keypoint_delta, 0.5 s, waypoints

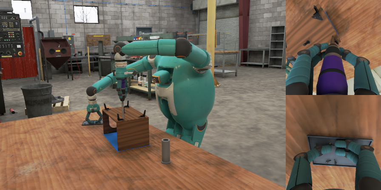R -357 557 1749, 2 100 3, -98 3 -21, 7, tips 0 -13 129, 12 11 131, -12 11 131. L -116 267 1302, -2 100 0, -20 0 -98, 21, tips 0 19 144, 12 -19 146, -12 -18 146. Base. Camera 1319, -1 20 98, 100 3 0

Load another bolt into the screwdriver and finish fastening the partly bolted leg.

R500503500506500503497500501t500500500i500503503m500500500 L500501500499500517500500485t500471485i500525489m500520491 B500500500
